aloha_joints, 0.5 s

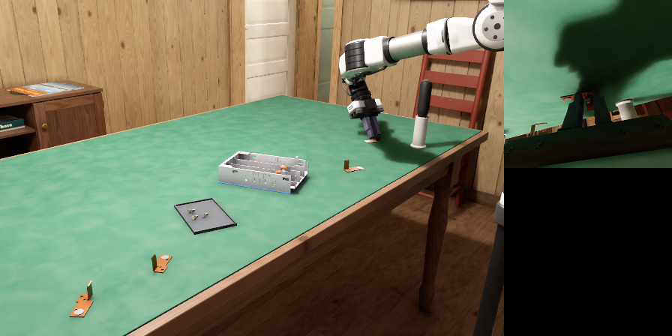R joints -5 75 102 64 75 105 -38, 648 -236 777, -58 27 -77, -41 -91 -1, 17. Torso joints 679. Base. Camera -81 1170 1224, 63 -69 -35, -74 -68 0
[-0.080, 1.311, 1.781, 1.124, 1.309, 1.828, -0.660, 0.15, 0.679, 0.000, 0.000, 0.000]

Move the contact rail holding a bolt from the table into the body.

[-0.178, 1.361, 1.800, 1.338, 1.360, 1.697, -0.740, 0.21, 0.681, 0.000, 0.000, 0.000]
